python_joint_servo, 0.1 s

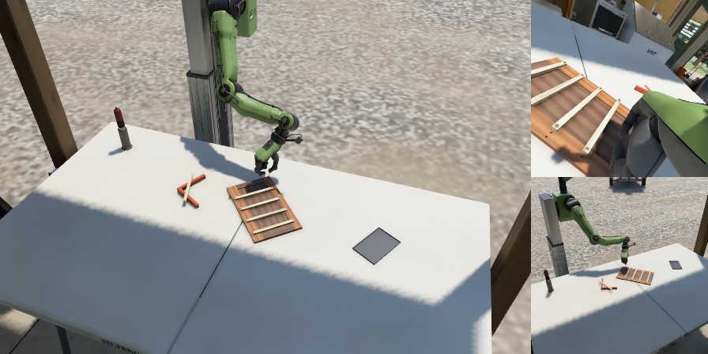R joints 14 38 69 -103 118, 381 -559 68, 2 -8 -100, -67 -74 4, 4, tips 17 33 106, 18 61 108, 6 44 74, -10 40 66. Torso joints 764. Base. Camera 822 -1826 1197, -25 72 -65, 95 33 -1
arm.servo_j([0.245, 0.659, 1.209, -1.805, 2.052])
arm.gripper.move(0.004)
arm.move_thumb(0.017, 0.033, 0.106)
arm.move_index(0.018, 0.061, 0.108)
arm.move_middle(0.006, 0.044, 0.074)
arm.move_ring(-0.010, 0.040, 0.066)
torso.move(0.764)
base.move(0.000, 0.000, 0.000)

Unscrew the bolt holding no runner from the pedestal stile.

arm.servo_j([0.237, 0.664, 1.210, -1.803, 2.058])
arm.move_middle(0.007, 0.044, 0.074)
